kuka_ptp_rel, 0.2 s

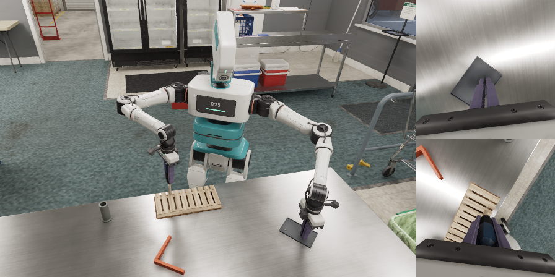R joints 94 36 -96 104 -88 86 108, 444 -137 142, 1 0 -100, -64 -77 0, 30. L joints 82 64 -102 68 -86 71 119, 484 513 22, 0 0 -100, 91 42 0, 6. Torso joints 340. Base. Camera 1360 302 1035, -80 -22 -55, -28 96 3

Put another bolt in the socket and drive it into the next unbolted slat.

R: PTP_REL {A1 -0.33, A2 -0.05, A3 -0.18, A4 -0.11, A5 -0.33, A6 -0.29, A7 -0.04}
R: GRIP(0.0)
L: PTP_REL {A1 -0.34, A2 0.69, A3 -0.07, A4 0.54, A5 -0.10, A6 -0.49, A7 -0.14}
